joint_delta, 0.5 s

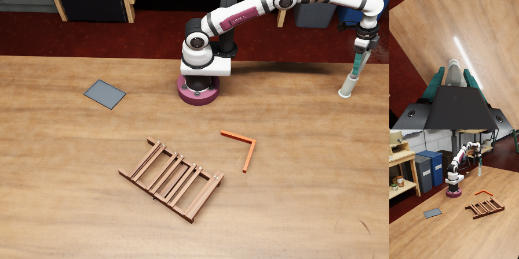R joints -93 55 50 -30 77 19, 1 583 153, 12 17 -98, 82 -57 0, 48. Camera 903 62 1084, -55 -5 -84, -6 100 -3

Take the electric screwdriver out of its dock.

R501503495499502498460
